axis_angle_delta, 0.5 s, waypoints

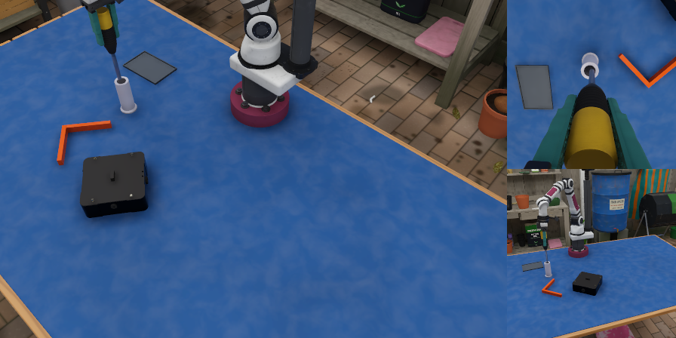R 267 -279 249, 1 -7 -100, 100 0 1, 36. Camera 776 697 961, -47 -44 -77, -68 73 0

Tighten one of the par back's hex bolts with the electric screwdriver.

position: 12.8 7.6 -1.0; rotation: -0.01 -0.01 1.00 34.0; gripper: 0.0
